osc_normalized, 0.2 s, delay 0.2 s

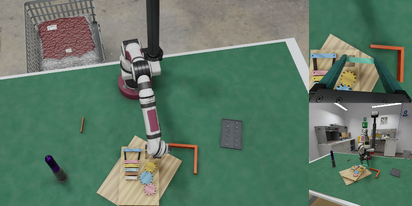R 391 55 86, -37 11 -92, 26 97 2, 73. Camera 978 -49 1504, -50 7 -87, 16 99 -1

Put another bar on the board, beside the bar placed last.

[0.000, -0.260, -0.032, 0.001, -0.001, 0.041, -0.63]
